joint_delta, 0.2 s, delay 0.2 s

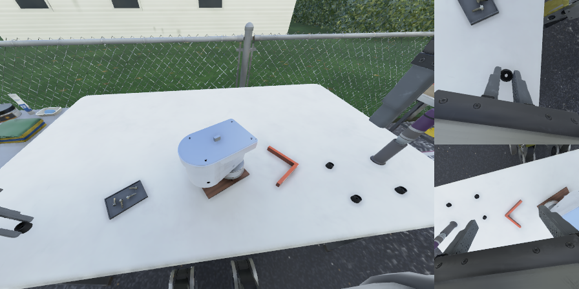R joints 14 118 22 123 -46 101 -140, 257 -311 351, 0 0 -100, 0 100 0, 110. L joints 73 100 -91 97 -60 80 -108, 281 448 80, -7 -49 -87, -99 14 0, 21. Torso joints 347. Base. Head -7 45. Camera 121 -10 463, 70 -8 -71, -12 -99 0

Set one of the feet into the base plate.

L525525586647500479755479 B500500500 E500500
